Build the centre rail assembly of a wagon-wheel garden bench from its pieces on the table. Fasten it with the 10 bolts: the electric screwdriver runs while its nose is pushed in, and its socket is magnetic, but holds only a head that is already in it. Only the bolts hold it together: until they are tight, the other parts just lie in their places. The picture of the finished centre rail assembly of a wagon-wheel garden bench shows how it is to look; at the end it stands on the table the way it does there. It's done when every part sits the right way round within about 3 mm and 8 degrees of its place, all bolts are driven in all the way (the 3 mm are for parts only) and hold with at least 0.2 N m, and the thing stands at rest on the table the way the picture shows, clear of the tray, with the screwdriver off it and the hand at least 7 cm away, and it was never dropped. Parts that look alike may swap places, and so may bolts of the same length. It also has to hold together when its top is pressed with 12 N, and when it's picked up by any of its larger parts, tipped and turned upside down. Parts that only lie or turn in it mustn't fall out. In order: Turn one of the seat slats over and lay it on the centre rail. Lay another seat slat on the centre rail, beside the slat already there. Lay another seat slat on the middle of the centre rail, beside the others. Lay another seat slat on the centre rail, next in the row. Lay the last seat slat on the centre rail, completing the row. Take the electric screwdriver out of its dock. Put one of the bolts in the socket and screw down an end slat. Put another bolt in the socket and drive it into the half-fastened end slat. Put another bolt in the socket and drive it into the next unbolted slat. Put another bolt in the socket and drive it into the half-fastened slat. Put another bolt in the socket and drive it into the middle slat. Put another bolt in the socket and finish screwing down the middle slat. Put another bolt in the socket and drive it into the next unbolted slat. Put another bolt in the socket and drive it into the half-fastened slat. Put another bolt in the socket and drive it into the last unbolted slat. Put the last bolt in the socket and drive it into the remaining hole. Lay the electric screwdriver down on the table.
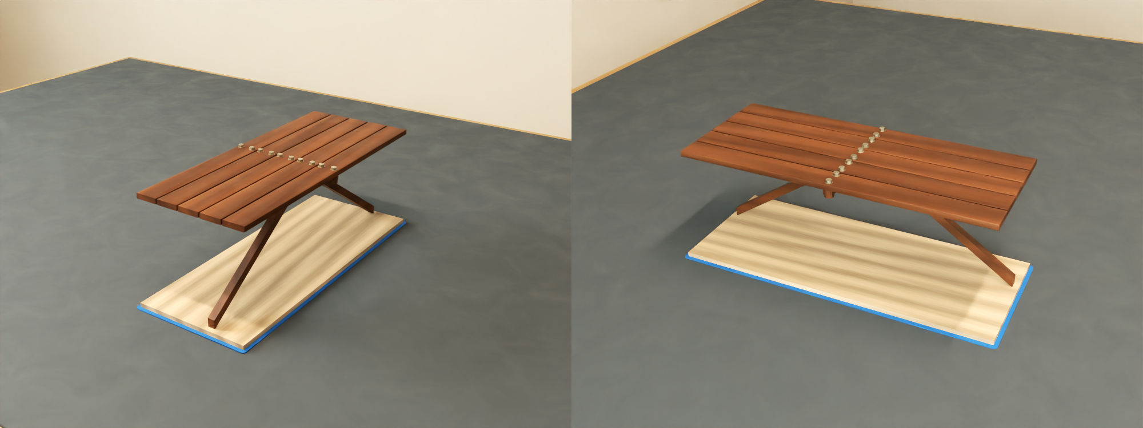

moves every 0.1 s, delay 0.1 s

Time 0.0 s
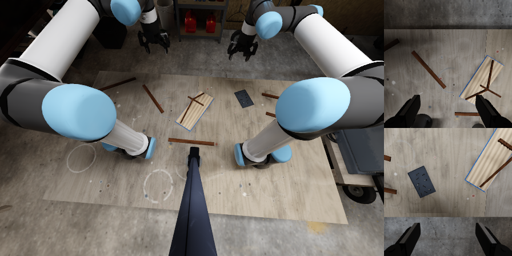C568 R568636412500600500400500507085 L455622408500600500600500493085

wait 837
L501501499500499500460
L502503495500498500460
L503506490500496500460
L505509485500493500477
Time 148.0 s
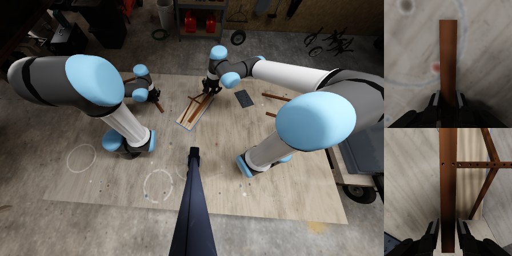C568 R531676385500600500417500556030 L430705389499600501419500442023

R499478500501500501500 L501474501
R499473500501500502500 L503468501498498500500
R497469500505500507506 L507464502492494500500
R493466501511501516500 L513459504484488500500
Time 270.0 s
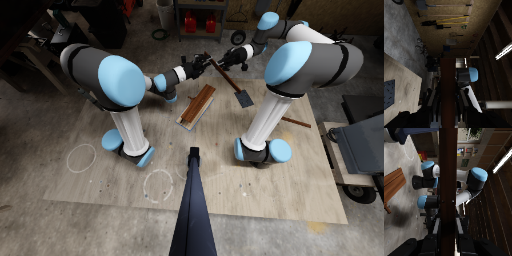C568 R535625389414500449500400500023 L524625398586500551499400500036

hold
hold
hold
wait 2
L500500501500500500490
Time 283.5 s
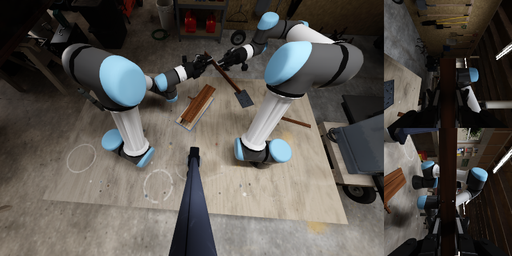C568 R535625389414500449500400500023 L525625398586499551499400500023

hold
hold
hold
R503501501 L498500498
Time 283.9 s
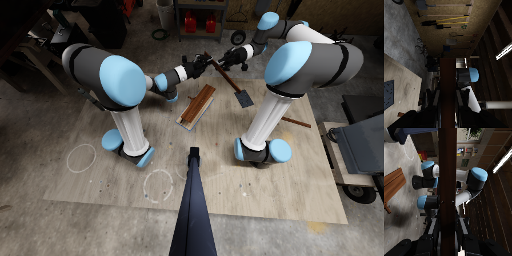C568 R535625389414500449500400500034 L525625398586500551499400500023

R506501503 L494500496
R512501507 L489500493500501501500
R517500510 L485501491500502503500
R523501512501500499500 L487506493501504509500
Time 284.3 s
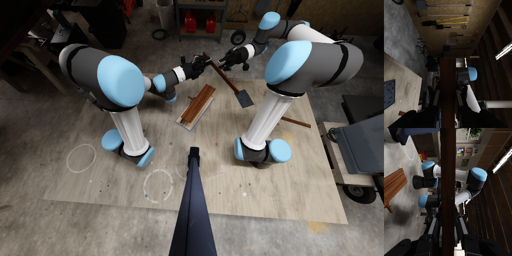C568 R538626391414500449500400500035 L522625396586500551500400500023

R528503512502499498500 L491511497501508517500
R535509504505497496500 L494516500501511524500
R541515494509496493500 L494519502502513528500
R544519487512495490500 L494521503502514530500
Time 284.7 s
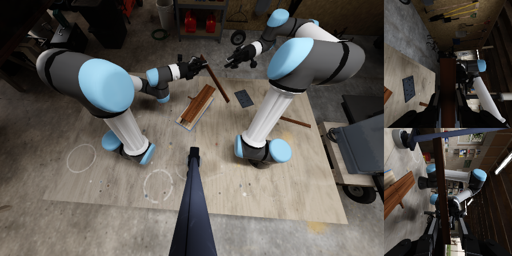C568 R553628394415507448495400494034 L518631395589522539527404495023

R544521484514494489500 L494521502501515532500
R544522482515493488500 L493521501502515533500
R544523481515493487500 L492521500503514534500
R544523482515493487500 L492521500503514534500
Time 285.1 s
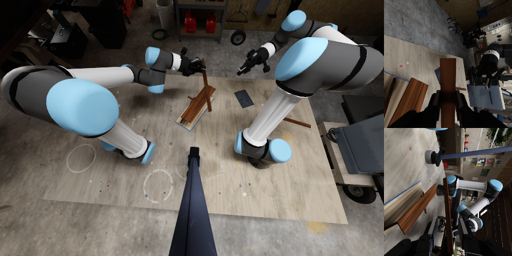C568 R572637387422530445482405474034 L515641396578559522563425480023

R543521484514493487500 L492520501502514533500
R544521484514493487500 L492520501502515533500
R544522485515493487500 L493521502503515533500
R544522484515493487500 L493521502503515532500
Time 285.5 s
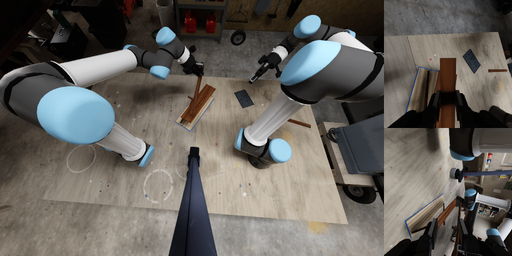C568 R591647380434554447470417454034 L512650397546588511584462461023

R544521484515493487500 L493522502503514531500
R544521483515493487500 L495526502503511524500
R544521482515493487500 L497530502502507515500
R545521482515492487500 L499529502501503508500
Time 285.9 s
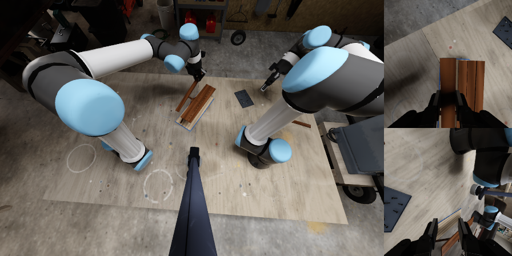C568 R610656373450574455462435434034 L509661398511599509583496444023

R544520484514493487500 L500524501
R545521485514493486500 L501519500
R544521485514493487500 L500512500
R543520485515493487500 L500506500
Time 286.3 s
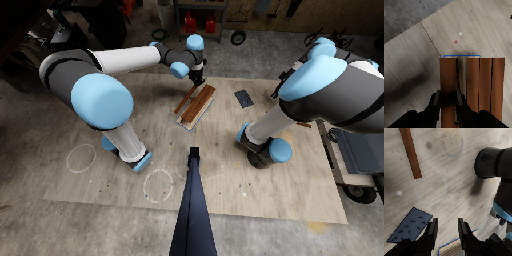C568 R630665366468589468460457419034 L509670398506599510582500443023

R543520485515493487500
R543521485514494487500 L500500500
R544522484514494487500
R540524484513494487500
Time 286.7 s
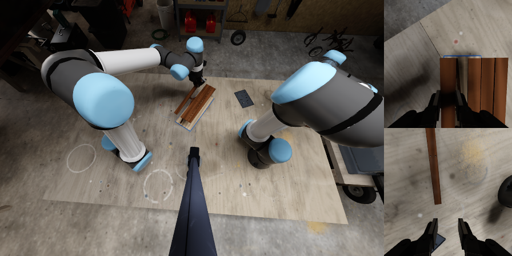C568 R649674359485598486462481409034 L509671398507599510582500443023

R536528485512494488500
R524532491508496492500
R511534497504498495500
R503531499
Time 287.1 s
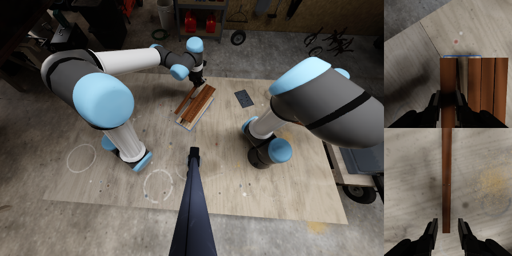C568 R662687354498600499467499406034 L509671398507599510582500443023

R500525500
R500518500501500499500
R500513500
R500507500
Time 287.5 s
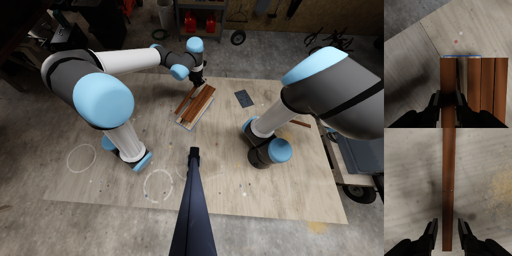C568 R662697354500600500467500406034 L509671398506599510582500443023

hold
hold
hold
hold
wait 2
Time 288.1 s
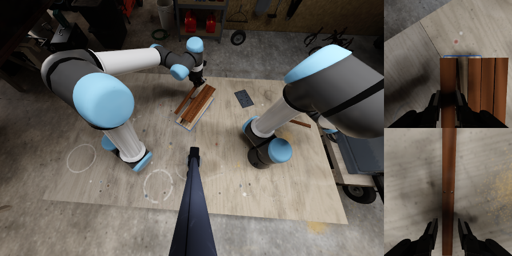C568 R662698354500600501467501406035 L509671398506599510582500443023

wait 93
L501501499
L503502497
R500500501 L505503496
L506503495
R500500500 L507503495
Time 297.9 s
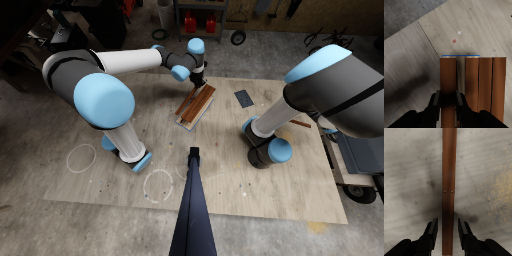C568 R662698354500600501467501406034 L511673396506599510582500443023

L507503495
L506503496
L505502497
L504502497
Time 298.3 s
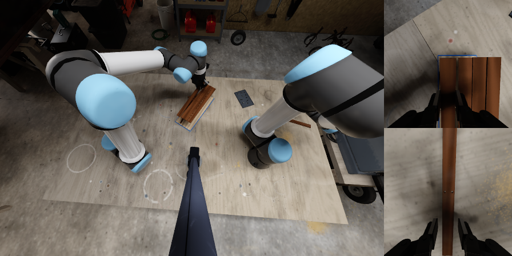C568 R662698354500600501467501406034 L514674395506599510582500443023

L502502498
L501502499
L501502500
hold
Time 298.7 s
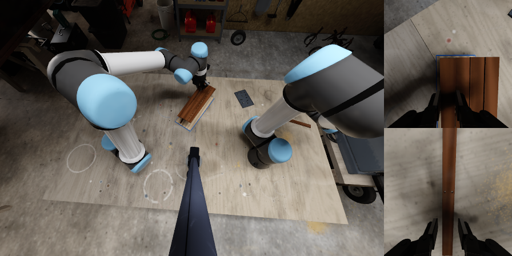C568 R662698354500600501467501406034 L514675394506599510582500443023

hold
hold
L500500499
hold
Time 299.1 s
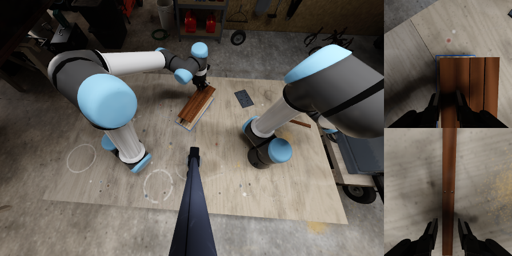C568 R662698354500600501467501406034 L514675394506599510582500443023

L500500500
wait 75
R501501500
R502502499
R503503499
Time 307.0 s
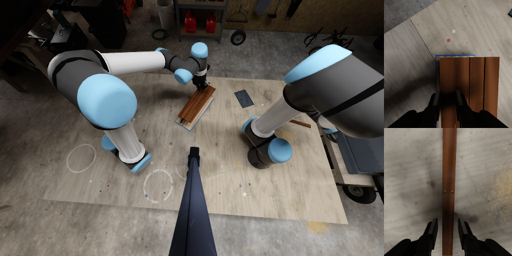C568 R662698354500600501467501406034 L515675394506599510582500443023

R503503499
R502504499500501500500
R502504499
R502505499
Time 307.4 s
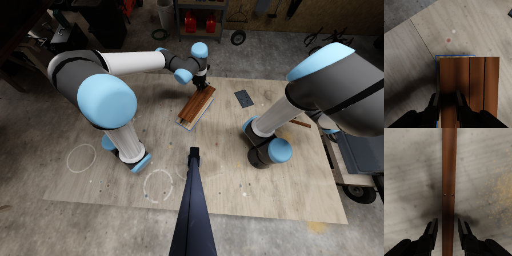C568 R663700354500600501466500406034 L515675394506599510582500443023

R502505499
R501505500
R500505500500501500500
R500506500
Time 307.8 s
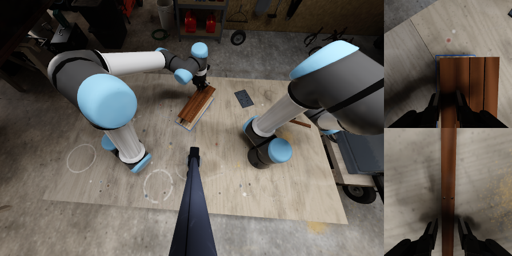C568 R664702353500600501466500406034 L514675394506599510582500443023

R500506500
R500505500
R500505500
R500506500
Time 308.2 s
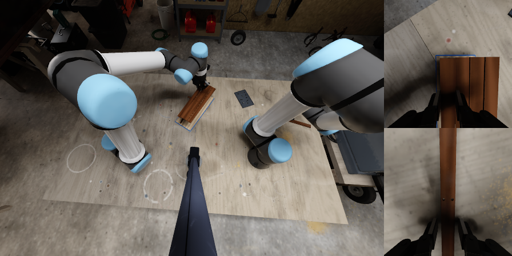C568 R664704353500600501465500406035 L515675394506599510582500443023

R500505500
R500503500
R500503500
R500504500
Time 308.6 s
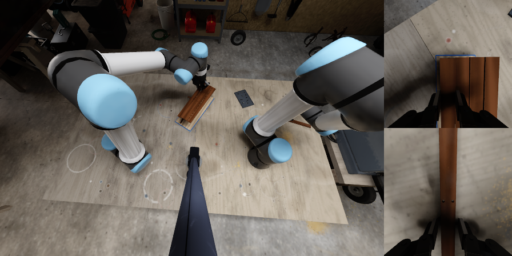C568 R664706353500600501465501406035 L514675394506599510582500443023

R500504500
R500500500500500500490
R500500500500500500490
R500501500500500500490
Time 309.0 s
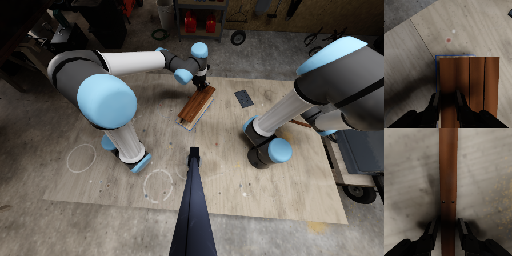C568 R664707353500600501465501406027 L514675394506599510582500443023

R500501500500500500490
R500501500
hold
hold
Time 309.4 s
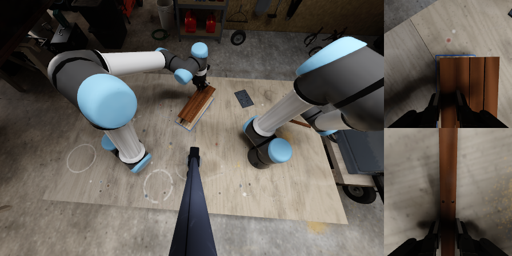C568 R664706353500600500465501406023 L514675394507599510582500443023

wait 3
L500500500500500500515
L500500500500500500507
hold
hold
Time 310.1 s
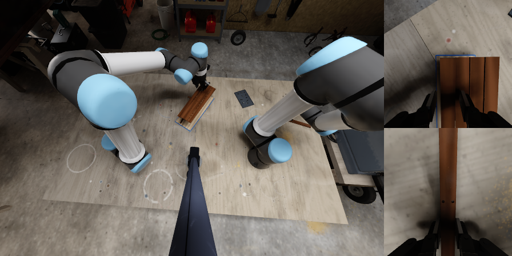C568 R664706353500600500465501406023 L514675394506599510582500443034

R500500500 L500499500
R500496500 L500496500
R500491500 L500491500
R500484500 L499484500
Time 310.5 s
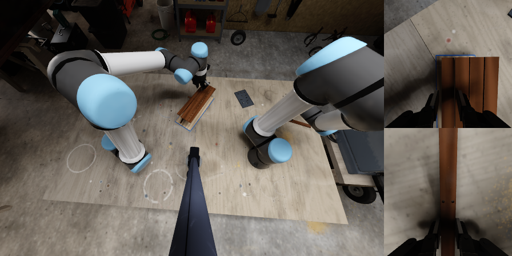C568 R664706353500600501465501406023 L514674394506599510582500443030

R500478500 L499477500500500499506
R498470500499500501500 L500471499500498496500
R494466501498501502500 L499468498499495491500
R482465506494502505500 L497468497498491482500
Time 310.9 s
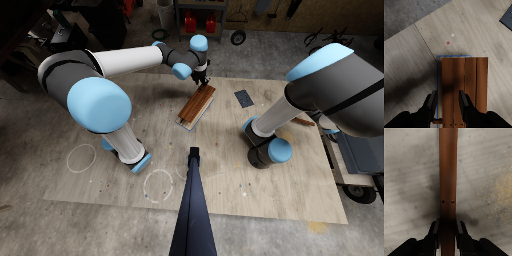C568 R664697353500600500465500406023 L514665394509599510583498444036

R470467511490504509500 L496471495497487473500
R461470515487505511500 L495474494497485468500
R457474517486506512500 L494476494497484467500
R456476517486506512500 L495477495497484467500
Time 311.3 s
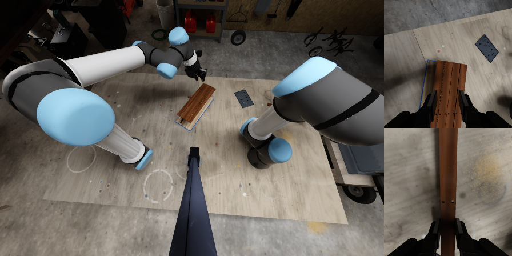C568 R650681358488598486460482410023 L513650391546588512584461463036

R456476516486506513500 L495477495497484466500
R455475517486506513500 L495476495497484465500
R455475517486506513500 L495476495497485466500
R456476516486506513500 L495477495497485467500
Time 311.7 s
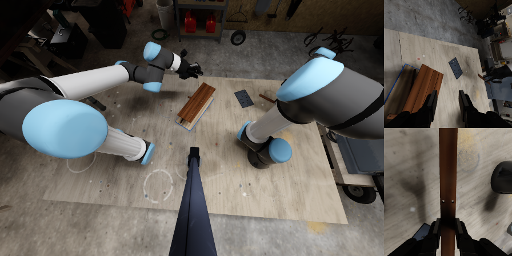C568 R631670366471590469458459419023 L510639389578557525561423484036

R457477515486506513500 L495478495497485467500
R456477514486506513500 L496477495497486467500
R455477515486506513500 L498477497498486468500
R456477516486507513500 L507482503499489474500
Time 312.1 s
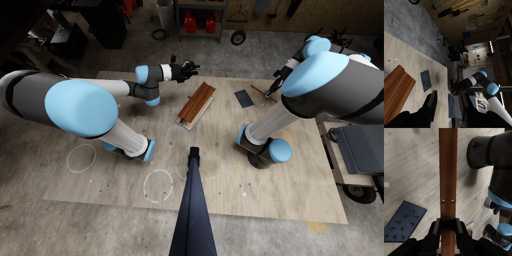C568 R612660372453576456460437433023 L508629387588519543522402498036

R457477516486507513500 L518489510499494482500
R456477517485507513500 L522496514500497489500
R455476517485507513500 L521500513
R454477517486507513500 L516501510
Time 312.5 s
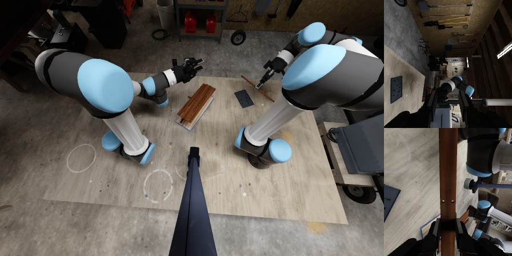C568 R595651378439560448466421449023 L513624391586501551501400500036

R453477518486507514500 L511500507
R454478519485506514500 L506501504
R455478519485506513500
R455477518485507512500
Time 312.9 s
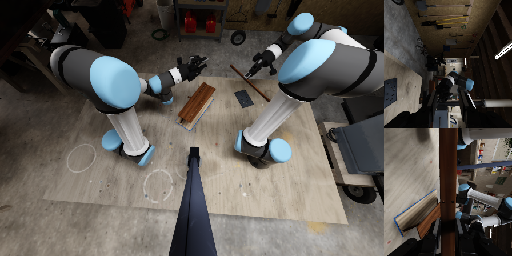C568 R573639387425534444479406472023 L519625394586499551499400500036

R456476517486507512500
R457476515486507512500
R457478512487507512500
R460485504490505509500
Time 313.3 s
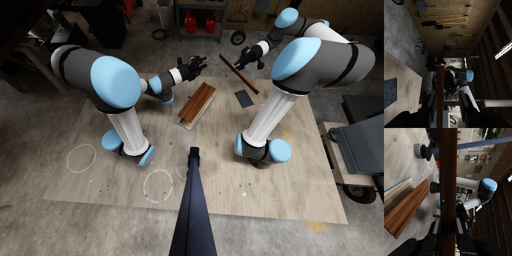C568 R556630393417513446491401490023 L519625394586499551499400500036

R464491496494503506500
R471496491
R478499489
R484501491
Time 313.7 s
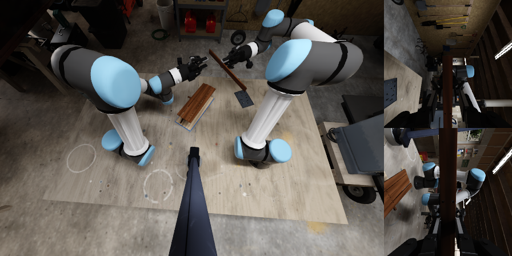C568 R541625392414501449500400499023 L519625394586499551499400500036

R489501494
R494500497
hold
hold
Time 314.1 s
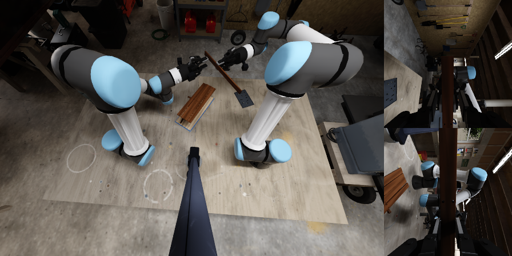C568 R536625389414500449500400499023 L519625394586499551499400500036

hold
hold
hold
hold
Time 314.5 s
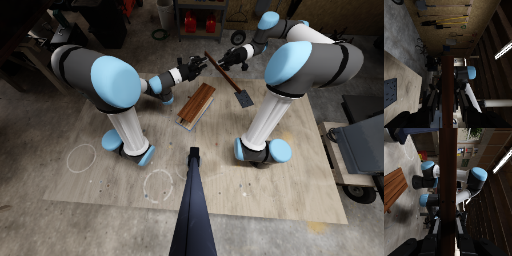C568 R536625389414501449500400499023 L519625394586499551499400500036

hold
hold
hold
hold
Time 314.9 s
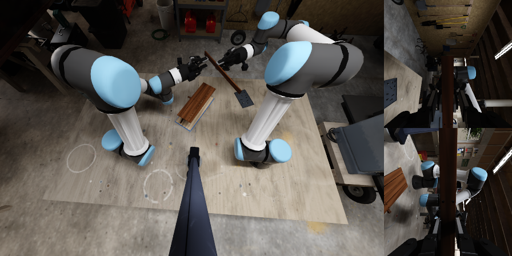C568 R536625389414500449500400499023 L519625394586499551499400500036

hold
hold
hold
hold
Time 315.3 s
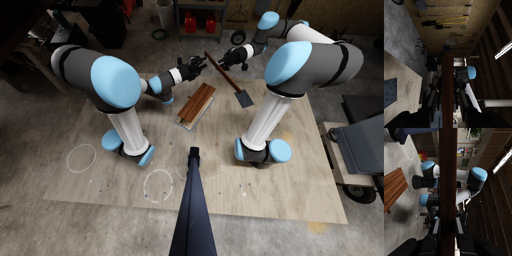C568 R536625389414500449500400499023 L519625394586499551499400500036

hold
hold
hold
hold
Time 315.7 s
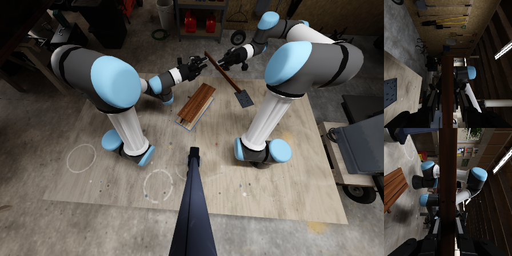C568 R536625389414500449500400499023 L519625394586499551499400500036

hold
hold
hold
hold
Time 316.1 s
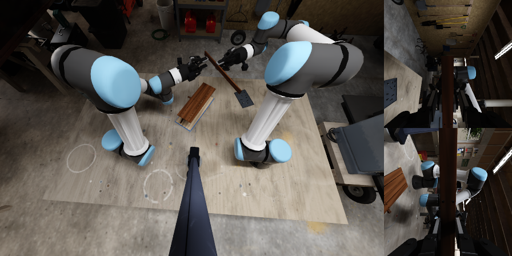C568 R536625389414500449500400499023 L519625394586499551499400500036

hold
hold
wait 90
L502500502
L504500504
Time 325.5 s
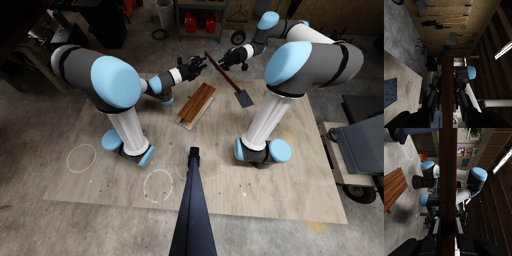C568 R536625389414500449500400499023 L519625394586499551499400500036

L506500505
R500500499 L506500505
L507500505
R500500500 L508500505
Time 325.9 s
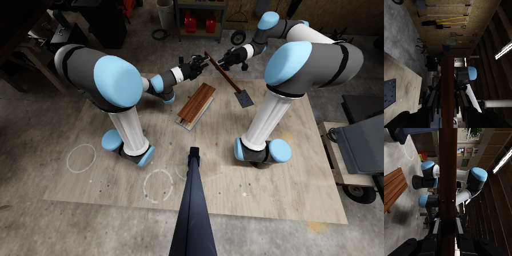C568 R536625389414500449500400499023 L521625396586499551499400500036

L508501504
L506500504
L505500503
L503500502500500500480
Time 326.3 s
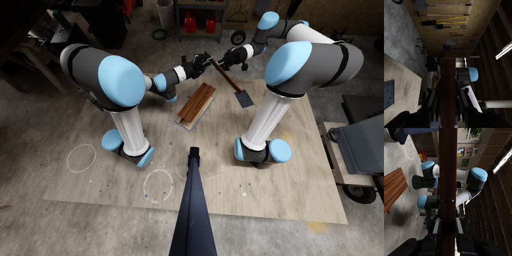C568 R536625389414501449500400499023 L524625398586499551499400500036

L502500501
hold
hold
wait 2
L500500500500500500490
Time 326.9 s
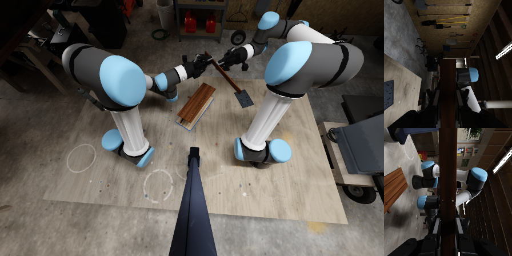C568 R536625389414501449500400499023 L525625398586499551499400500023

hold
hold
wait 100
R500500500500500500515
R500500500500500500511
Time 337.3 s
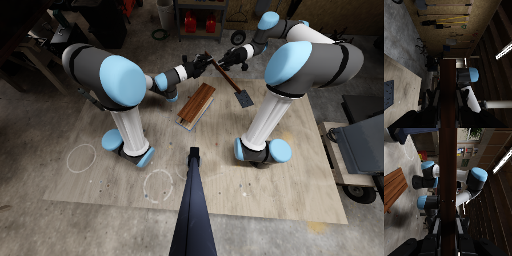C568 R536625389414501449500400499023 L525625398586499551499400500023

hold
hold
R501500500
R504500502 L497500498
